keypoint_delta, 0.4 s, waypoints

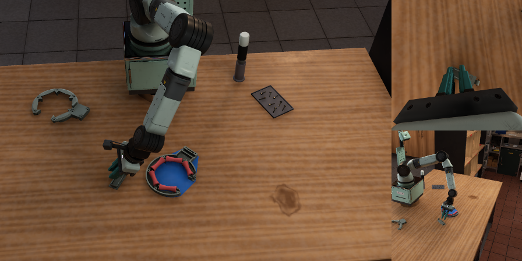R -210 1359 1010, -53 85 8, -16 -19 97, 15. Camera 1429, 3 75 66, 100 -4 0

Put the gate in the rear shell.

R514525467453462545485469544
